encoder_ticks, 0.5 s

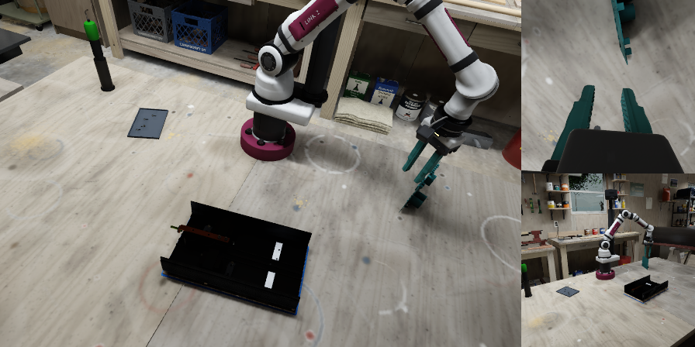R joints -74 31 94 -19 69 -86, 115 398 915, -2 -5 -100, 64 76 -5, 28. Camera 760 214 1432, -67 -20 -72, -36 93 8
1211,2400,3113,1837,2833,1075,28

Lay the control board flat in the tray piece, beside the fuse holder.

1132,2483,2998,1831,2873,937,28
